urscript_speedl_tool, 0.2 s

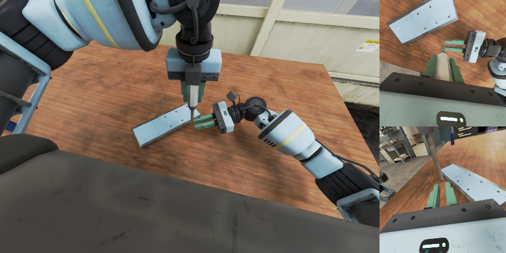R 29 405 262, -96 24 -15, -15 0 99, 15. L 8 261 260, 0 100 0, 100 0 -6, 30. Base. Camera 1249, 0 85 53, 100 0 0

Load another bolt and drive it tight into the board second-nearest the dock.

speedl(in_tool([-0.083, -0.014, -0.135, -0.02, -0.31, 0.28]), a=5) # right
rq_move(220) # right
speedl(in_tool([0.004, -0.032, -0.058, 0.00, 0.00, 0.00]), a=5) # left
rq_move(221) # left
set_base([0.000, 0.000, 0.00])
